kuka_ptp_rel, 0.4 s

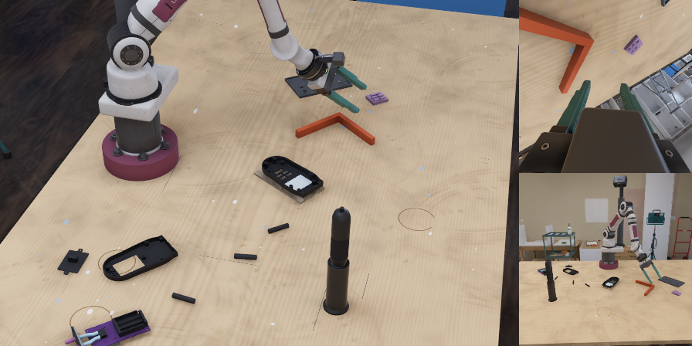R joints -29 41 121 6 -34 -121, 446 256 78, 63 38 -67, 10 82 56, 50. Camera 686 -1460 1160, -21 77 -60, 96 26 -1

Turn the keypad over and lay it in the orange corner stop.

PTP_REL {A1 -3.54, A2 4.93, A3 -3.76, A4 1.87, A5 -7.24, A6 -20.58}
